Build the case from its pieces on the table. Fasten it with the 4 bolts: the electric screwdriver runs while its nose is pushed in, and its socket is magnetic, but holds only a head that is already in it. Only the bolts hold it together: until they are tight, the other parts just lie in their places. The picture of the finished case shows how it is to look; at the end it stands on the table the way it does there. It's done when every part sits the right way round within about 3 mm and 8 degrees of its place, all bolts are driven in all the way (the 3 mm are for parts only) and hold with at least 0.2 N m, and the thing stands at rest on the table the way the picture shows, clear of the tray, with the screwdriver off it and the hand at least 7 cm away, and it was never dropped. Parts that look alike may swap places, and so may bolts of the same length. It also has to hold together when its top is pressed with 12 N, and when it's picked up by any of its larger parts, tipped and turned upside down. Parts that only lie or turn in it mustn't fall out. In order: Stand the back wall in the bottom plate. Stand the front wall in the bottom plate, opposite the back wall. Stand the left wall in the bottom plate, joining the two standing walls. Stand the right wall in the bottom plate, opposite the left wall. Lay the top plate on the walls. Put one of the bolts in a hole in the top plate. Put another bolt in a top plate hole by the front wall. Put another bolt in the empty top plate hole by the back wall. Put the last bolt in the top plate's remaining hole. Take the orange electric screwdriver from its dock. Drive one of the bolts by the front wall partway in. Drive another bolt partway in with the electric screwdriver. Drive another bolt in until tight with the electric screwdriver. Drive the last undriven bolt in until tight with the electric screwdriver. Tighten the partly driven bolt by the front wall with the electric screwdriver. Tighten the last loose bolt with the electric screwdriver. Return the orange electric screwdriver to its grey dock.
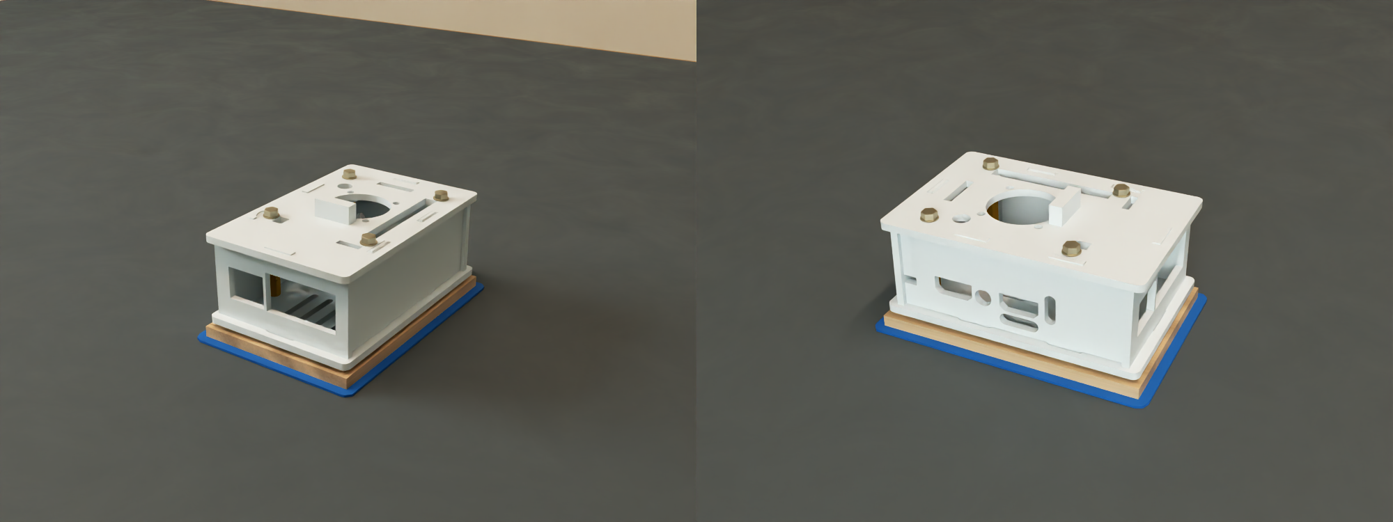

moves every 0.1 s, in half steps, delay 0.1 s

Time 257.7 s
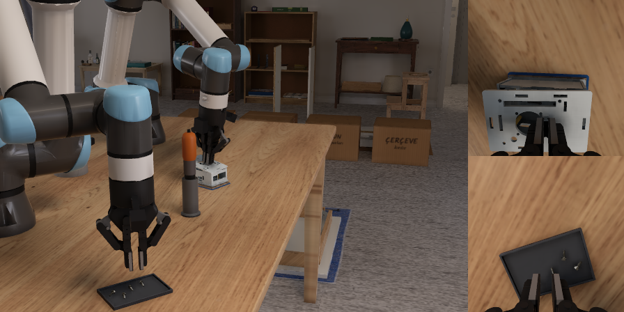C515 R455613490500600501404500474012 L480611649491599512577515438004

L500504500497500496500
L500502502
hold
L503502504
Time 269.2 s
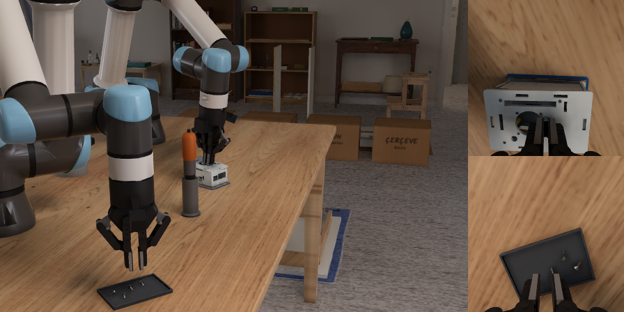C515 R455613490500600501404500474012 L480612650491599511577514437004

L500498500500498500500
L500498502
L500498502498502500500
L500498500
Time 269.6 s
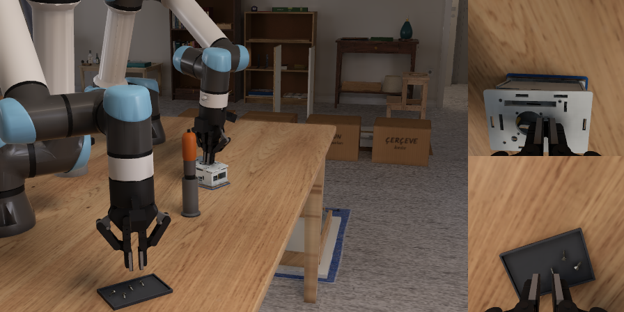C515 R455613490500600501404500474012 L481611650491599511577514438004

L500498498500498500500
L500496500
L500494500
L502494500502502500500
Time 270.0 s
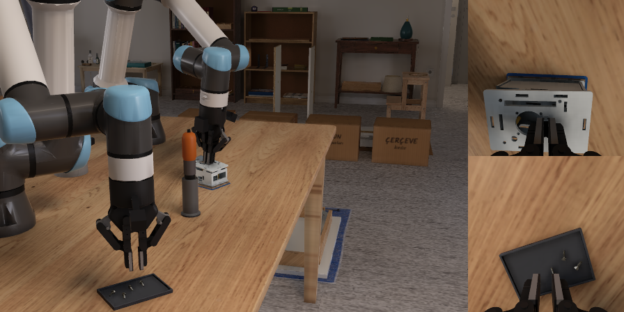C515 R455613490500600501404500474012 L480611650490599510577514438004

L502496500504502501500
L502498498505500503500
L501498496507500505500
L499498496507500507500
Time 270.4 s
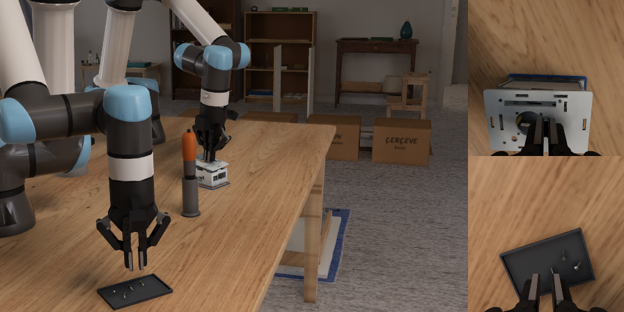C515 R455613490500600501404500474012 L481610649489599513576517438004

L499498496507500505500
hold
hold
hold
